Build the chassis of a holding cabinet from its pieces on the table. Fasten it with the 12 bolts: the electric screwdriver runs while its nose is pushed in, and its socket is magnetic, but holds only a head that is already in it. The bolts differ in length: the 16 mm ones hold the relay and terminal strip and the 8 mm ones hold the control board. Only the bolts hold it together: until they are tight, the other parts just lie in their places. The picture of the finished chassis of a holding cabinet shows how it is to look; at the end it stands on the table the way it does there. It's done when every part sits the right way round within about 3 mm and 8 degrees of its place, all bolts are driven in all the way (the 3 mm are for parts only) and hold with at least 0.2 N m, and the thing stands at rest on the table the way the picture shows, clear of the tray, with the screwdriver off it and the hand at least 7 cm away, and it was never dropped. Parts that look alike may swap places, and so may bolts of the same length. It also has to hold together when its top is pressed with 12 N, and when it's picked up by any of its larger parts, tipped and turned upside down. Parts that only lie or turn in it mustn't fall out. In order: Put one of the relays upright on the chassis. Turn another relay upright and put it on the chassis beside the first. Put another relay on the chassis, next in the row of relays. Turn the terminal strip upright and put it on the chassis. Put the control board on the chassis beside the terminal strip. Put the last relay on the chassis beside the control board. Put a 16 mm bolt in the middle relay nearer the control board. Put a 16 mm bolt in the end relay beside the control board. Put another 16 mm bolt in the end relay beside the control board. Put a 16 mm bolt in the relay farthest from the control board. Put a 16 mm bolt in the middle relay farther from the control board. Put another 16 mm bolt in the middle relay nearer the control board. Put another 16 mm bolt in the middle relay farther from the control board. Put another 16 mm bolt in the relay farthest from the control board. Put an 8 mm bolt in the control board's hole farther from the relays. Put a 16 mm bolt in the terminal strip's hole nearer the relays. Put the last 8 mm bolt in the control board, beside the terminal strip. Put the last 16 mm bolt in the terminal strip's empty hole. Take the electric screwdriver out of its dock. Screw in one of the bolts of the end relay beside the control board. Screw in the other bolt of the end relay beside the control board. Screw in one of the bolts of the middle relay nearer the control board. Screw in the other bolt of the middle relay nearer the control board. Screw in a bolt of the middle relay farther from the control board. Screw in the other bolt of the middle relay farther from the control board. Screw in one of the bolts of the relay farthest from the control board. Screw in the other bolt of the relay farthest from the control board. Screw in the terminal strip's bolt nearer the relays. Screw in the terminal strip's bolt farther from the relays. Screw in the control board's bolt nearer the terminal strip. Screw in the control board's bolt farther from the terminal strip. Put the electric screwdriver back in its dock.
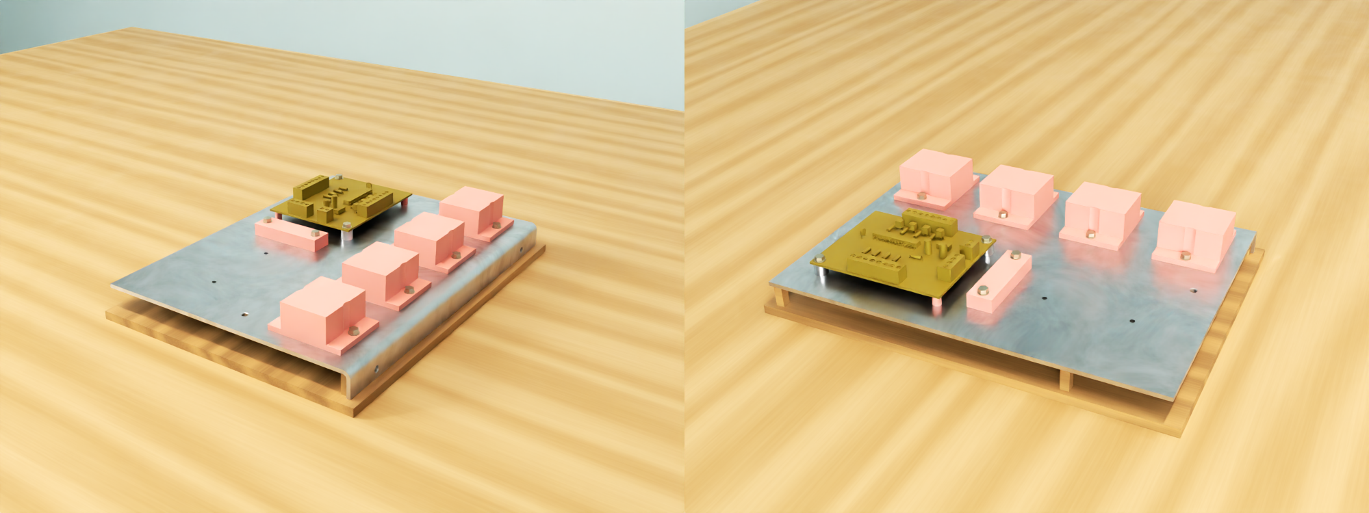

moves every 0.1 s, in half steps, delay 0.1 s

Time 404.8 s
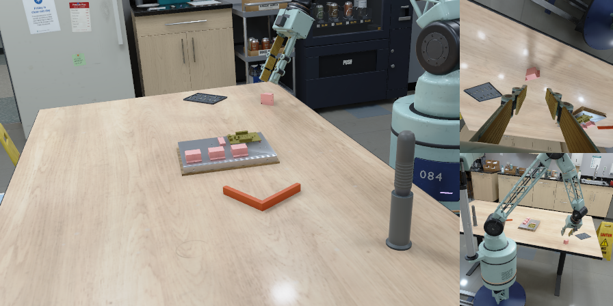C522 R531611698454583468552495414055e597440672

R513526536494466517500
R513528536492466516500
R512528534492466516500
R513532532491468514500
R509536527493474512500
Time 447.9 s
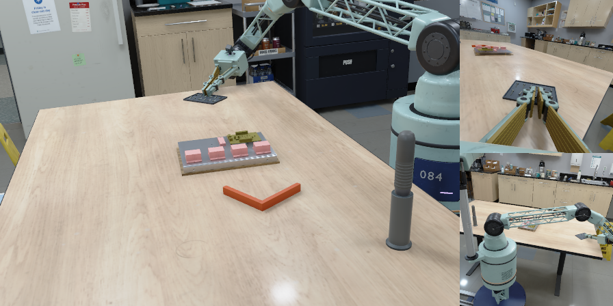C522 R470631740453535419414501551006e562539722

R502472489503500499500
R506464468508496495500
R510464440514492492500
R514466414520488487500
R516470399524484484500
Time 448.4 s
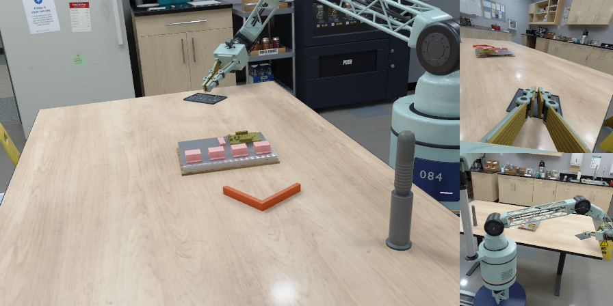C522 R471624732454539420413500550006e561526719

R515472394525482483500
R516474396527482484500
R517472395527482484500
R518472393526482486500
R515474394526482486500
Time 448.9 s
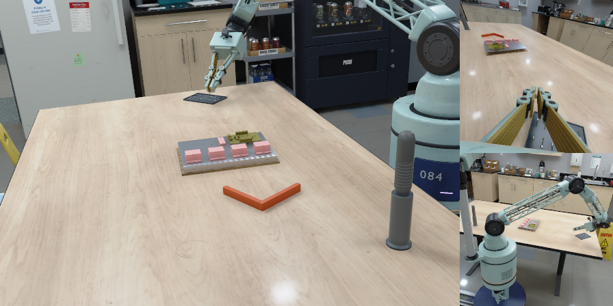C522 R476617705467559426409500541006e558492700

R515476394525482487500
R515478391525482487500
R516480392525484487500
R516482392525484487500
R517484395525484490500
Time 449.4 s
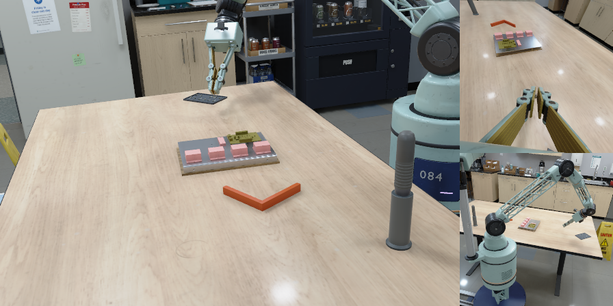C522 R480612678482576438404501529006e555466675

R516486392524484492500
R516488392524486492500
R514488393524486492500
R514490393524486492500
R515490394523486493500
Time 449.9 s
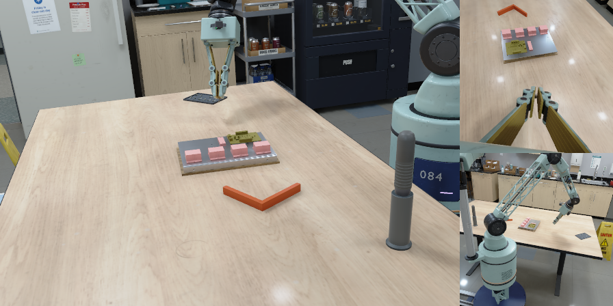C522 R484609651493588454402502518006e555448648

R517492395525486494500
R517494395524486496500
R516496392524486496500
R518496393524488496500
R518498393523488498500
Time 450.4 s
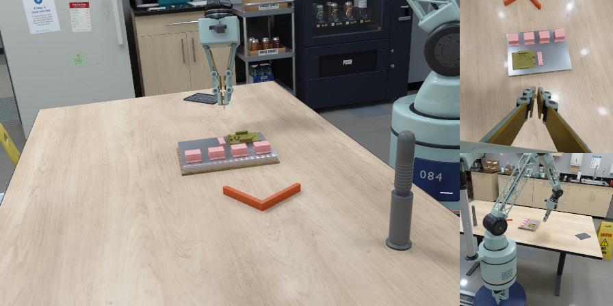C522 R489608620501597476400503506006e559434615

R520500394523488498500
R520504394520486498500
R520504397520488498500
R518506400520488498500
R517506402521488501500
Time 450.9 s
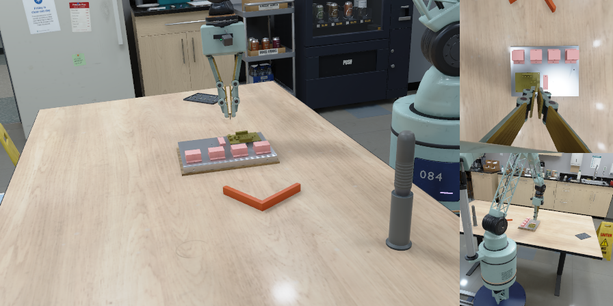C522 R494609594503600497400503496006e561429591

R516508404521488501500
R518508405519488500500
R516510404519490500500
R518514405518490502500
R517520409518490502500
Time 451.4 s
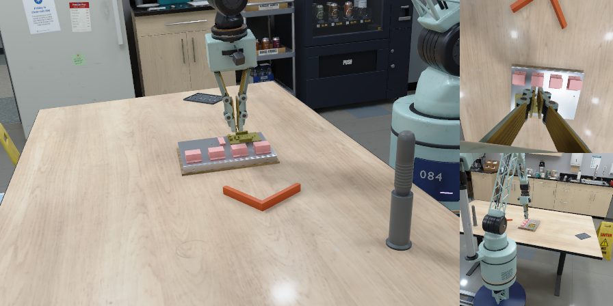C522 R498611571501599515401503488006e562429573

R513534435511492502500
R505550463504496500500
R501550487
R502536497
R502516501
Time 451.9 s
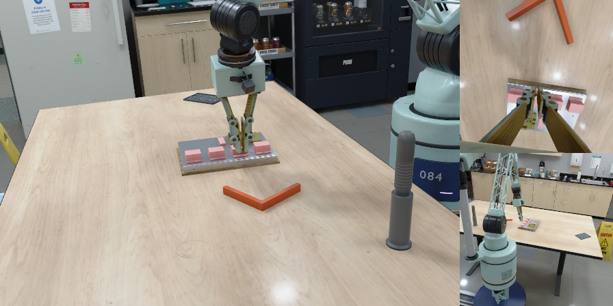C522 R500621559500597523401504483006e556435557

R499506502
hold
hold
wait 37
R500502504
R498504506
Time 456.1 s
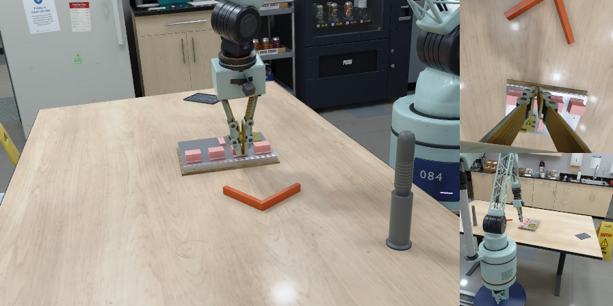C522 R500622559500598522401503483006e555435558

R500504504
R501504503
hold
R500504500
hold
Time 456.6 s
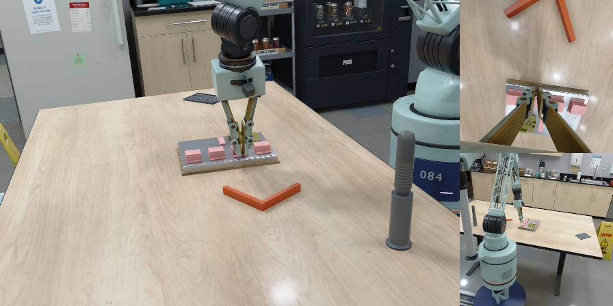C522 R500623560500598522401503483006e554436558

hold
hold
R500502500
hold
R500504500
R500506500
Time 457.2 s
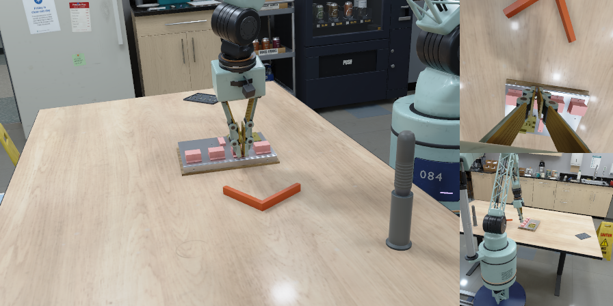C522 R500623560500598522401503483006e554436558

R500508500
R502510501
R501508503
hold
hold
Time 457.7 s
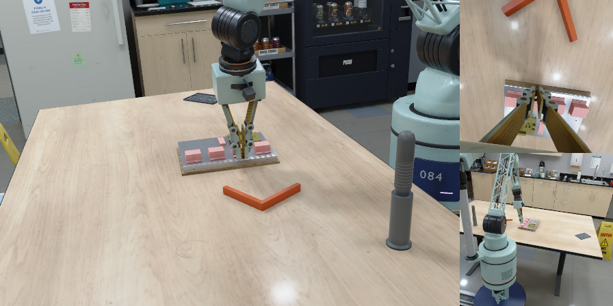C522 R500625560499598522401503483006e552437557

R500502500
hold
hold
hold
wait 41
R500500500500500500514
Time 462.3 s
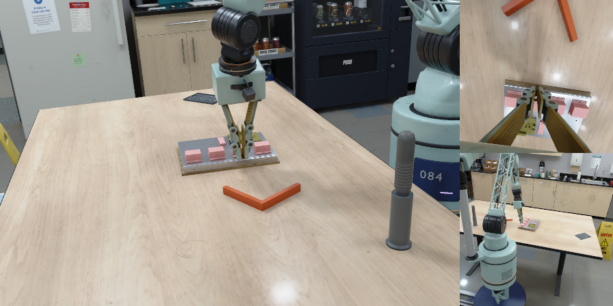C522 R500625560500598522401503483006e552437557

R500500500500500500506
hold
hold
hold
hold
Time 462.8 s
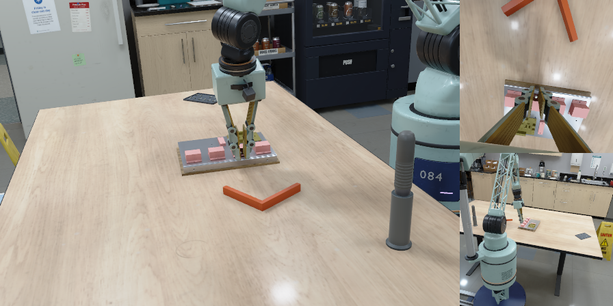C522 R500625560500598522401503483012e552437557

hold
R501490498
R499478497500498500500
R498458499498496499500
R496448510494492498500
R494454536488482497500
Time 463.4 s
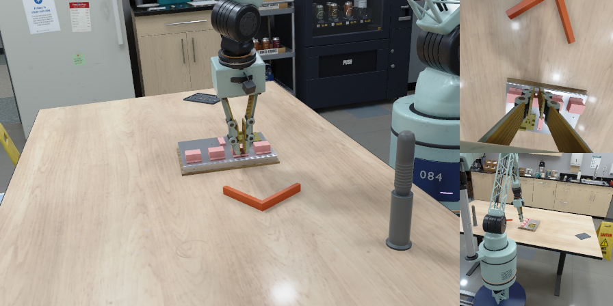C522 R499620560499598521402503481012e556435558

R489472562483474497500
R486486574482470495500
R489486574483470494500
R487486572485470493500
R487488572485470493500
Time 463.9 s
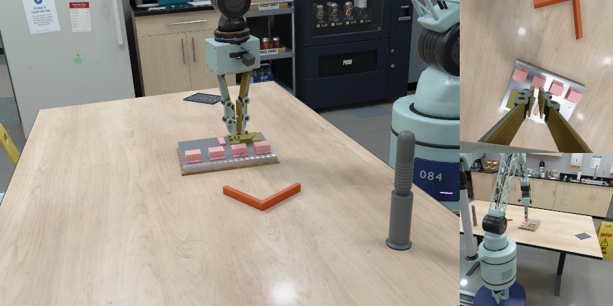C522 R496612577500600506410502456012e561429578

R486488574486470491500
R487488577485468490500
R485488580484468488500
R484488582484466488500
R482490581487466487500
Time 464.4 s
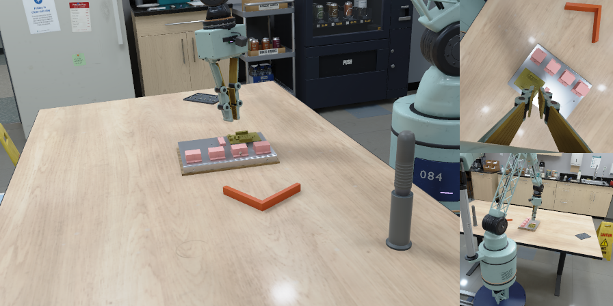C522 R493609595508599494424502435012e559431592

R484494582488466485500
R483496579489466484500
R483498579490466482500
R483498579492466483500
R482500581495466482500
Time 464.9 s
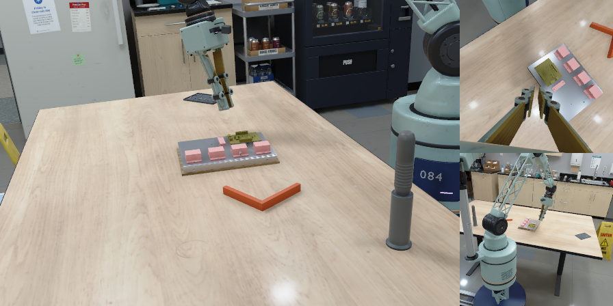C522 R489607616524596486448500415012e549439608

R483500579495466482500
R481502578496466481500
R483504579497466479500
R481506578497464479500
R481506578499464478500
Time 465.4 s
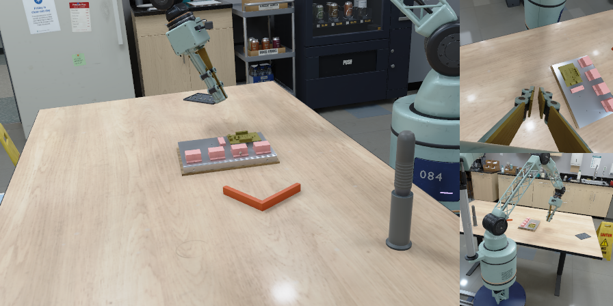C522 R485607636542590489475500403012e535452619

R482508581501464479500
R481512578502464478503
R484512577504464479503
R483514575505464477503
R485512576507464478497
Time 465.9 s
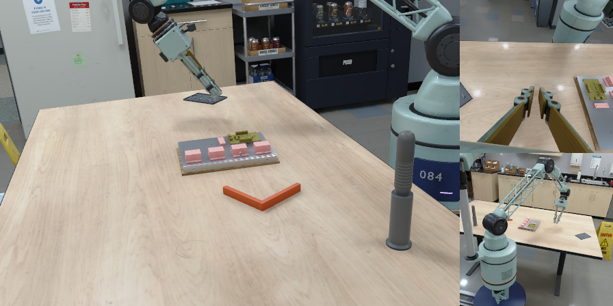C522 R480609656558581502505499400015e522469625

R482516574508462479500
R482514574510462480500
R482516574511462479500
R484518577513462480500
R484520577515462481500
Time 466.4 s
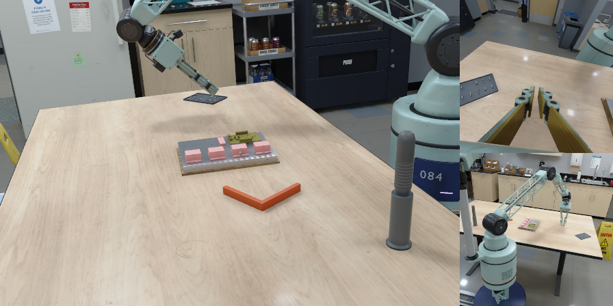C522 R477612675568570523534498406011e511485627

R485520576515460481500
R485522573516460482500
R485520573518460483500
R483522572517460485500
R483524572517460485500
